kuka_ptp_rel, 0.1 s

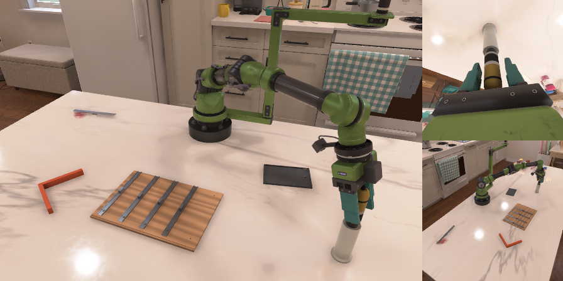R joints -35 62 39 35 -56 82 -28, 445 491 154, 17 29 -94, -87 50 0, 52. Camera 988 351 632, -79 -28 -54, -33 95 -1

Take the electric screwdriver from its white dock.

PTP_REL {A1 0.00, A2 0.00, A3 -0.02, A4 0.00, A5 -0.02, A6 -0.03, A7 0.05}
GRIP(12.1)
